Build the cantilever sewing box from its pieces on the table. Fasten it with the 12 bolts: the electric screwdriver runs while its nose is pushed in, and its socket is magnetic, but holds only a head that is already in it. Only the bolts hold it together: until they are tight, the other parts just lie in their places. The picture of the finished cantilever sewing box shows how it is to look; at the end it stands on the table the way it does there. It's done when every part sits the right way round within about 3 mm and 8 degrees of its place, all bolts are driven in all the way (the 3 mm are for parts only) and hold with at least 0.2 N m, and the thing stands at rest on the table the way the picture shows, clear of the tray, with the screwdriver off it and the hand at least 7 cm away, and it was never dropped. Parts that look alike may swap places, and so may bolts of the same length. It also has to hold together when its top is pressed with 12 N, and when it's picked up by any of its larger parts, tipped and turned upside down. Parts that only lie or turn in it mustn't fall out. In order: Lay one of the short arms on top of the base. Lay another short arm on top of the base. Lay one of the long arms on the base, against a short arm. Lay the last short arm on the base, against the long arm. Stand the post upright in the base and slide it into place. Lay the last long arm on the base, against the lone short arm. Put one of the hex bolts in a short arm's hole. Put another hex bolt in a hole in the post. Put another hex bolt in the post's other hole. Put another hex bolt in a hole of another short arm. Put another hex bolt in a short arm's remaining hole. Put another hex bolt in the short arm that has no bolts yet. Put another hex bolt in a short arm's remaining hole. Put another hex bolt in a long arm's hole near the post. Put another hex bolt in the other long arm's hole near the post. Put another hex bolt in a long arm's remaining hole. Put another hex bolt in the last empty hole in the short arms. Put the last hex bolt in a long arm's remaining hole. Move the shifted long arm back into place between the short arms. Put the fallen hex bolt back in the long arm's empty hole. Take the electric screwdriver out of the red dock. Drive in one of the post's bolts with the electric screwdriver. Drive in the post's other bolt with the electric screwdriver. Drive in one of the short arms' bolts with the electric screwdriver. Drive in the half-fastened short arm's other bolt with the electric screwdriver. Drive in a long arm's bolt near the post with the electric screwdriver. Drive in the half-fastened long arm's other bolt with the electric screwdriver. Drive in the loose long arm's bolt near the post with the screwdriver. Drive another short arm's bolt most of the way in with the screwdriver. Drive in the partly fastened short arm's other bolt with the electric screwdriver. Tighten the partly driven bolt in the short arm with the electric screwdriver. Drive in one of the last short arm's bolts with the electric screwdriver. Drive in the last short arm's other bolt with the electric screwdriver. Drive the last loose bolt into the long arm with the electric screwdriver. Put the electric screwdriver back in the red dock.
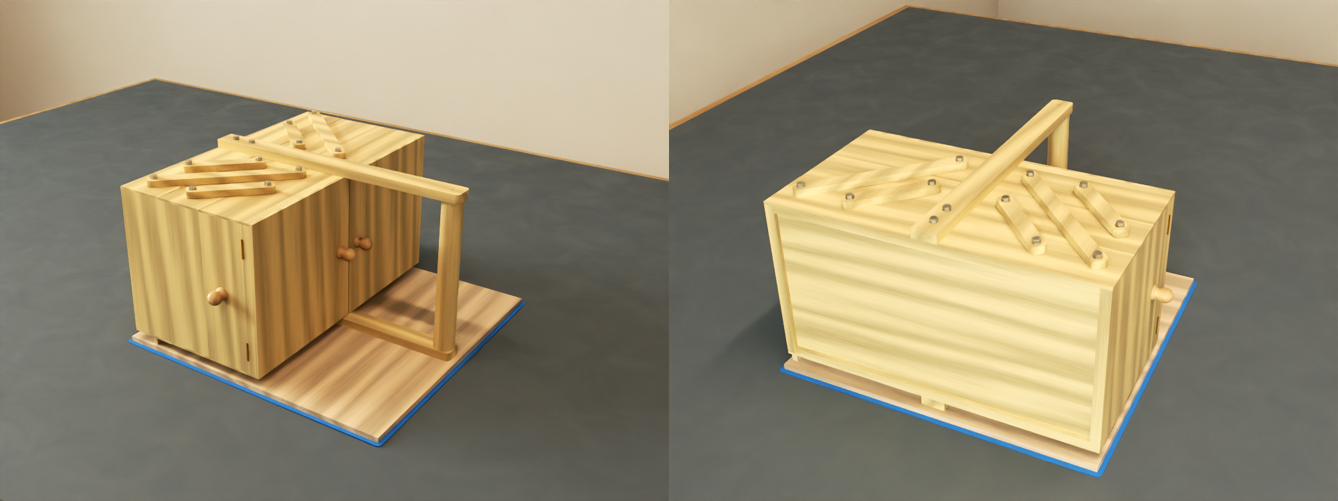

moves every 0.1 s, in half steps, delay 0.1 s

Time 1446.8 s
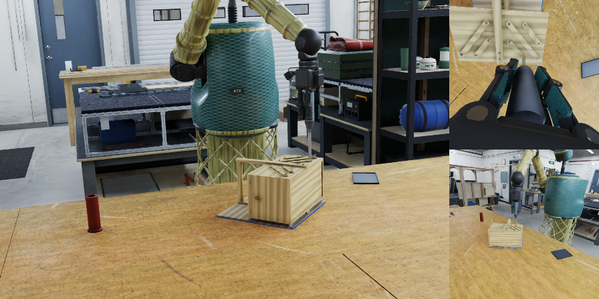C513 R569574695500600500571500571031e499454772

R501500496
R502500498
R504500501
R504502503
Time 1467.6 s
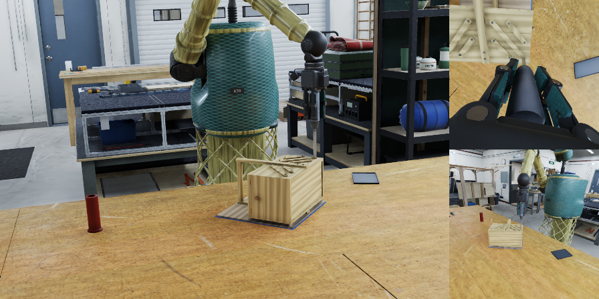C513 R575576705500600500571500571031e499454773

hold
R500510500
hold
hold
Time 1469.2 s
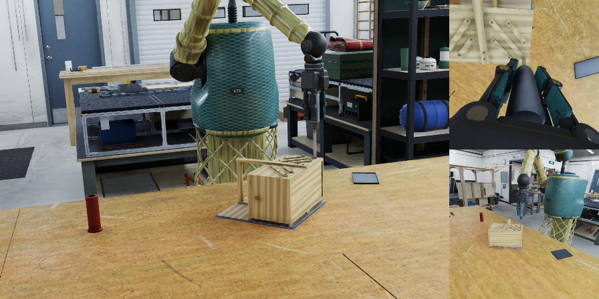C513 R575577705500600500571500571031e499454772

hold
R502510500
hold
R500508502
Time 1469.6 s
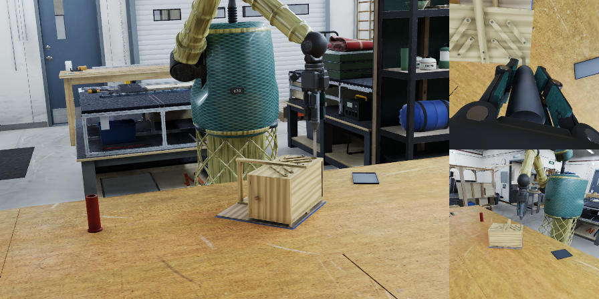C513 R575577704500600500570500571031e499454772

hold
hold
hold
hold
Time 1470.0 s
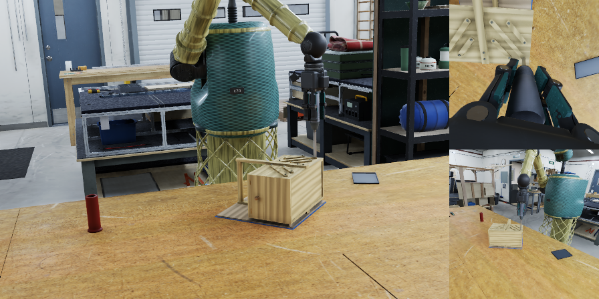C513 R575577705500600500571500571031e499454772

hold
hold
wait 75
R502504500e497504494
R502498500e489504490
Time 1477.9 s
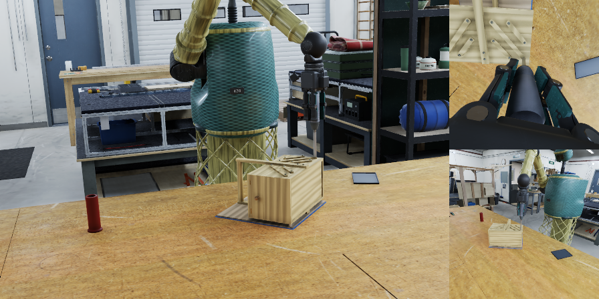C513 R575577705500600500571500571031e499454773

R500492500e483502490
R500486502e477500491
R494482499
R488482496
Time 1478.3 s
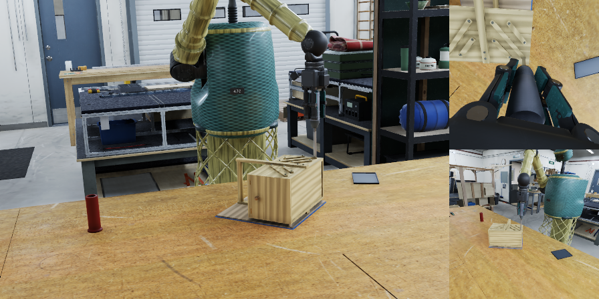C513 R575575705500600500571500571031e496454771

R475486493
R461488489
R443486486
R429486487
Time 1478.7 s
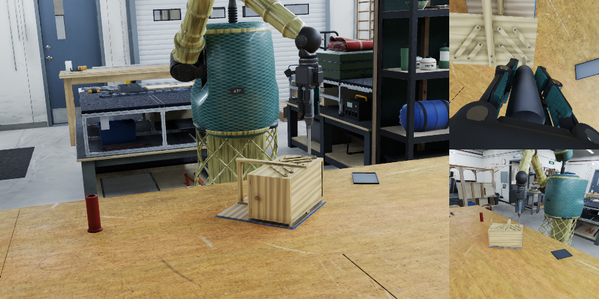C513 R568572703500600500571500571031e492452771

R418486483
R408490478e430486495
R404494477e436486498
R404496477
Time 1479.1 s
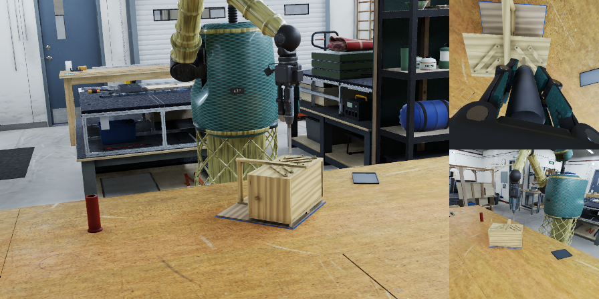C513 R550570699500600500571500571031e479449771

R406496478
R408498482
R406500481
R408504482
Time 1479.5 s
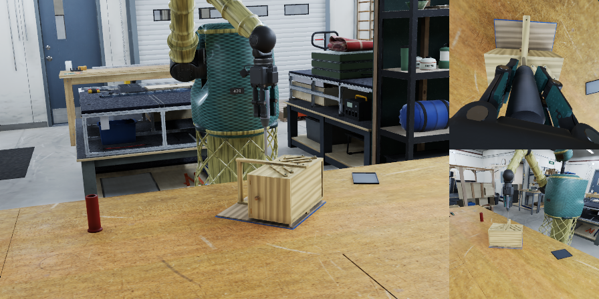C513 R530570694500600500571500571031e466446771

R410506480
R412506478
R412506478
R410508480
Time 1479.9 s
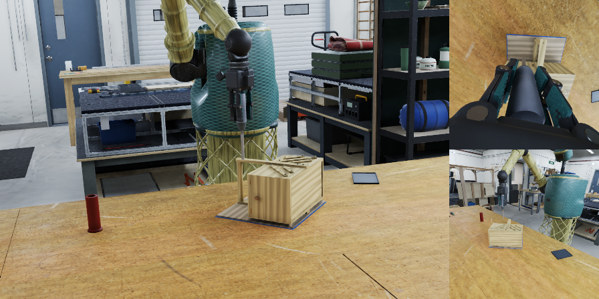C513 R510572690500600500571500571031e453446770

R408508480
R406508478
R408506478
R410508478
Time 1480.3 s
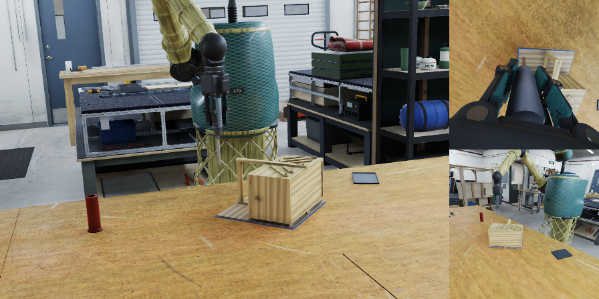C513 R490574685500600500571500571031e441448770

R412508480498500502500e443514501
R412508480
R410506482
R409508486
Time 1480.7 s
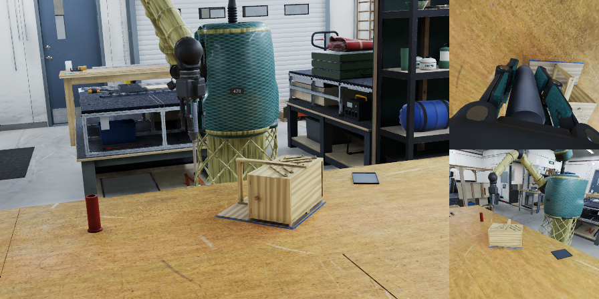C513 R471576680500600499571501571031e428451771

R409508488
R405506485
R404506481
R404510479e443526503
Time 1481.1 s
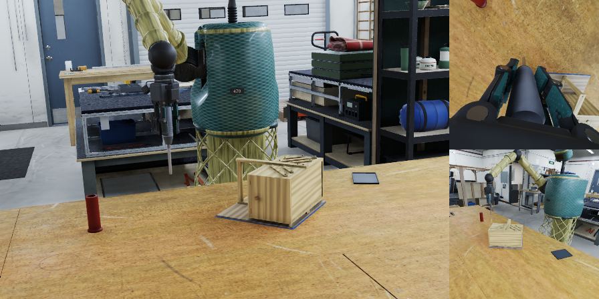C513 R450578677500600500571500571031e417454772

R406510479
R406508479
R408506478
R410506478
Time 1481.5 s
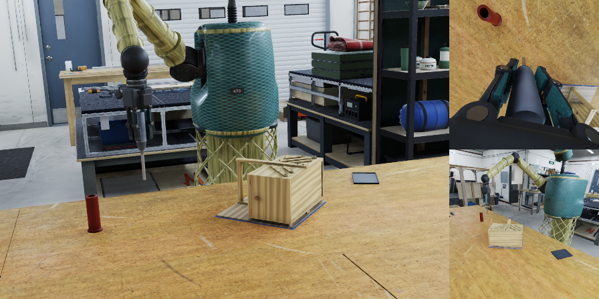C513 R429581673500600500571500571031e405460773

R408508476
R409508474
R409508474e458538498
R412506476
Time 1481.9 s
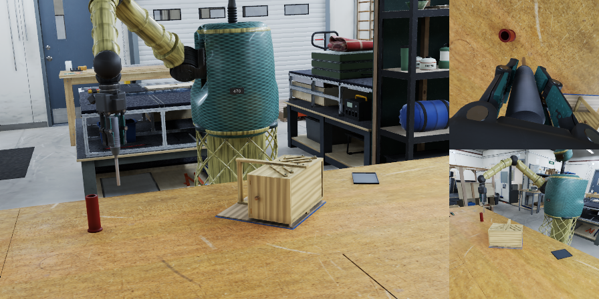C513 R410583667500600500571500571031e397466772

R422510482
R437514488
R457514492
R473510494
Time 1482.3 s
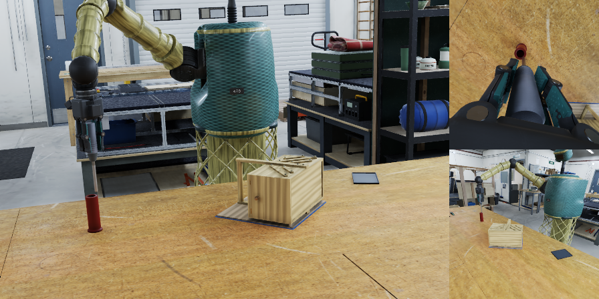C513 R394586663500600500571500571031e390474771

R484506498
hold
R502498500
hold
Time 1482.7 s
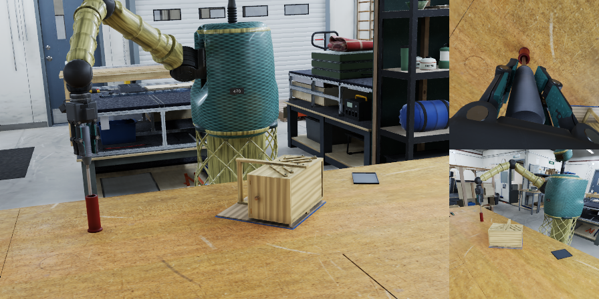C513 R390588663500600500571501571031e388476771

hold
hold
hold
R502496502
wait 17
R502500500
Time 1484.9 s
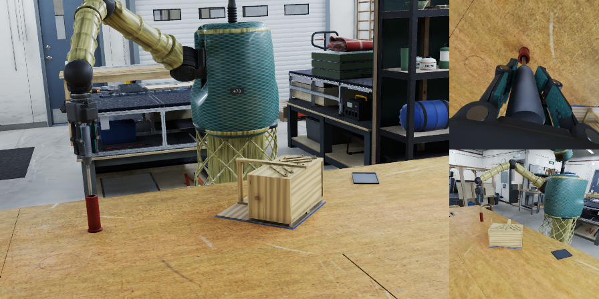C513 R390588663500600500571501571031e388476771

R502506500
R500518500
R500530502
R500542502
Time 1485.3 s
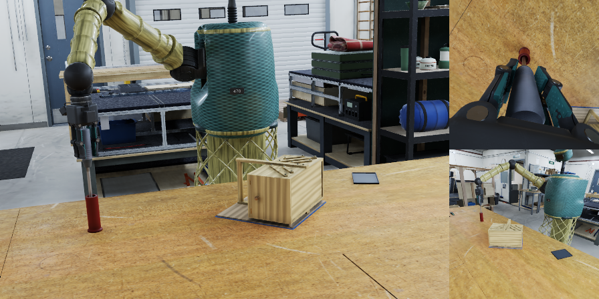C513 R390591662500600500571501571031e388477770

R500550500
R500552498
R500552500e492530487
R500548500
